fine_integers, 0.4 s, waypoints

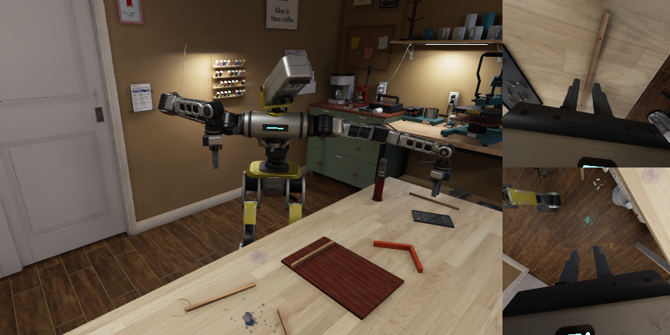R 384 -225 257, 0 0 -100, 97 26 0, 27. L 123 754 48, 0 0 -100, -72 69 0, 24. Base. Camera 1501 5 679, -93 -8 -36, -8 100 0
38404,-22540,25690,-19162,-24876,-16,2723,12302,75437,4828,-12321,28883,-14,2436,0,0,0

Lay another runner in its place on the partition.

38411,-22540,25690,-19160,-24877,-12,2723,11732,75513,1701,-12319,28870,-10,2436,-1,0,-2
